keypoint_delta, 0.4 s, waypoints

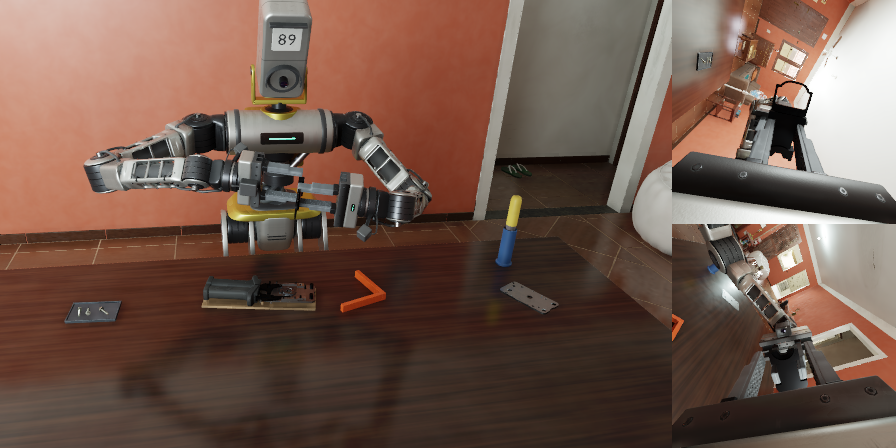R -64 460 1126, 100 9 -2, 8 -98 -19, 55. L -47 469 1091, -100 -8 -1, 8 -98 -20, 27. Base. Camera 823, 2 44 90, 100 -5 0

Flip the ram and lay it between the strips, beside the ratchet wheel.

R500499500503457492496547508 L500500500498526506502473495
